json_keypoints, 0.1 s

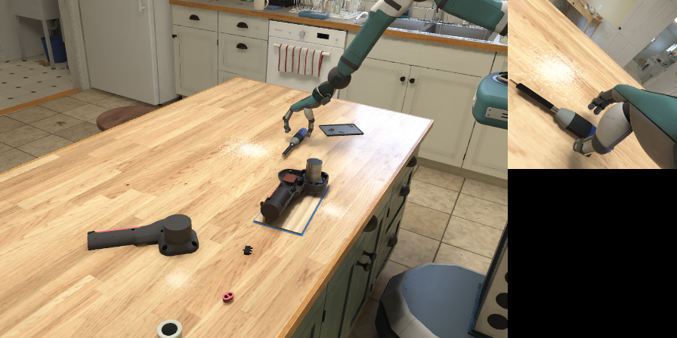R 673 118 46, -1 7 -100, 100 6 0, 63, tips 15 8 124, 24 85 126, 6 85 125. Base. Camera 85 1429 653, 44 -76 -47, -85 -52 4
{"arm": {"points": [673.8, 108.7, 165.3, 631.5, 115.2, 45.8, 714.0, 120.1, 45.4], "thumb": [15.1, 7.7, 124.1], "index": [24.1, 85.4, 125.9], "middle": [6.3, 85.3, 125.1]}, "base": [0.0, 0.0, 0.000]}

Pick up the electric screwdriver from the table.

{"arm": {"points": [673.9, 108.9, 180.8, 631.4, 115.2, 61.4, 713.8, 120.1, 60.8], "thumb": [15.2, 7.8, 124.1], "index": [23.7, 86.1, 125.9], "middle": [6.4, 85.4, 125.1]}}
